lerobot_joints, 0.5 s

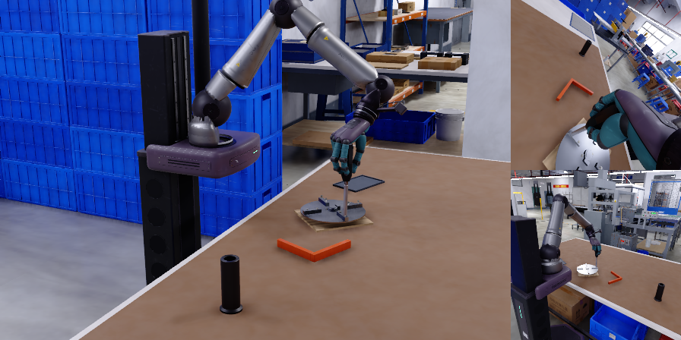R joints -28 39 -26 91 -21 76 129, 500 -44 166, -2 -9 -100, -44 -89 8, 19, tips 15 31 123, 23 63 124, 6 67 124, -10 43 56, -22 42 50. Torso joints 635. Base. Camera 1046 -1686 682, -43 86 -29, 90 44 -1
{"j1.pos": -27.6, "j2.pos": 38.6, "j3.pos": -25.7, "j4.pos": 90.7, "j5.pos": -20.6, "j6.pos": 76.5, "j7.pos": 129.4, "grip.pos": 20, "thumb_x.pos": 15.0, "thumb_y.pos": 30.9, "thumb_z.pos": 123.2, "index_x.pos": 23.1, "index_y.pos": 62.7, "index_z.pos": 124.1, "middle_x.pos": 6.2, "middle_y.pos": 67.5, "middle_z.pos": 124.2, "ring_x.pos": -10.0, "ring_y.pos": 43.0, "ring_z.pos": 55.6, "little_x.pos": -21.7, "little_y.pos": 42.0, "little_z.pos": 50.3, "t1.pos": 634.7, "forward.pos": 0.0, "left.pos": 0.0, "turn_left.pos": 0.0}

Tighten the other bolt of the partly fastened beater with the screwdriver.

{"j1.pos": -27.5, "j2.pos": 39.1, "j3.pos": -25.6, "j4.pos": 90.9, "j5.pos": -20.4, "j6.pos": 76.0, "j7.pos": 129.6, "grip.pos": 4, "thumb_x.pos": 16.9, "thumb_y.pos": 56.8, "thumb_z.pos": 112.4, "index_x.pos": 21.8, "index_y.pos": 52.9, "index_z.pos": 121.1, "middle_x.pos": 5.6, "middle_y.pos": 50.5, "middle_z.pos": 117.2, "ring_x.pos": -10.2, "ring_y.pos": 42.4, "ring_z.pos": 56.1, "little_x.pos": -21.3, "little_y.pos": 42.1, "little_z.pos": 50.3, "t1.pos": 634.5, "forward.pos": 0.0, "left.pos": 0.0, "turn_left.pos": 0.0}
